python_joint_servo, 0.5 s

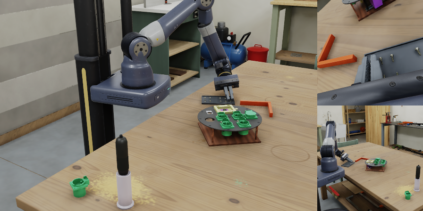R joints -46 65 89 -60 71 -17, 455 144 19, 40 -77 -50, -92 -38 -14, 6. Torso joints 467. Base. Camera 808 -1482 652, -37 85 -38, 92 39 -2
arm.servo_j([-0.801, 1.129, 1.550, -1.048, 1.241, -0.295])
arm.gripper.move(0.006)
torso.move(0.467)
base.move(0.000, 0.000, 0.000)

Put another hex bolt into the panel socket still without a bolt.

arm.servo_j([-0.754, 0.999, 1.619, -1.037, 1.198, -0.380])
arm.gripper.move(0.004)
